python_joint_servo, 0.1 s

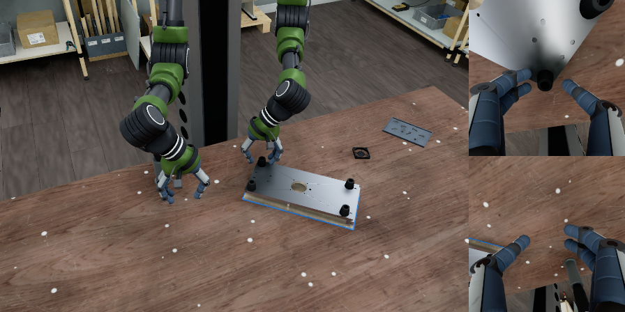R joints 38 17 87 41 -106 92, 498 -463 912, 0 0 -100, -50 -87 0, 48, tips 0 -33 146, 12 32 146, -12 32 146. L joints -39 19 68 40 -82 96, 432 -160 823, 0 0 -100, -50 -87 0, 44, tips 0 31 145, 12 -30 147, -12 -30 147. Torso joints 700. Base. Camera 1125 -775 1683, -59 44 -68, 58 81 2
right.servo_j([0.670, 0.292, 1.515, 0.720, -1.845, 1.611])
right.gripper.move(0.048)
right.move_thumb(0.000, -0.033, 0.146)
right.move_index(0.012, 0.032, 0.146)
right.move_middle(-0.012, 0.032, 0.146)
left.servo_j([-0.688, 0.339, 1.184, 0.696, -1.433, 1.668])
left.gripper.move(0.044)
left.move_thumb(0.000, 0.031, 0.145)
left.move_index(0.012, -0.030, 0.147)
left.move_middle(-0.012, -0.030, 0.147)
torso.move(0.700)
base.move(0.000, 0.000, 0.000)

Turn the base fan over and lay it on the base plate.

right.move_index(0.012, 0.031, 0.146)
left.servo_j([-0.688, 0.334, 1.227, 0.693, -1.462, 1.693])
left.move_index(0.012, -0.030, 0.146)
